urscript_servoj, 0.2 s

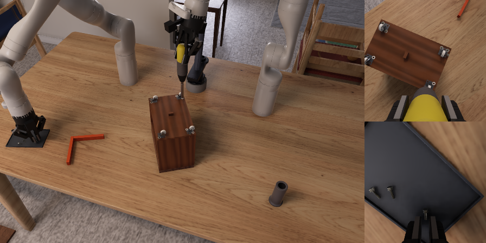R joints -13 47 11 90 -12 44 -91, 550 -507 37, 0 0 -100, -86 51 0, 9. L joints 4 -2 -50 98 4 66 162, 303 28 378, 25 -19 -95, -59 -80 0, 37. Camera 1150 309 967, -67 -22 -71, -32 95 1
servoj([-0.2298, 0.8181, 0.1960, 1.5734, -0.2031, 0.7732, -1.5908]) # right
rq_move(229) # right
servoj([0.0621, -0.0295, -0.8658, 1.7034, 0.0760, 1.1550, 2.8254]) # left
rq_move(145) # left

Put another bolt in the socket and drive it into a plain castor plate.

servoj([-0.2293, 0.8303, 0.1929, 1.5797, -0.2080, 0.7531, -1.5887]) # right
rq_move(227) # right
servoj([0.0625, -0.0252, -0.8661, 1.7071, 0.0776, 1.1541, 2.8236]) # left
rq_move(179) # left
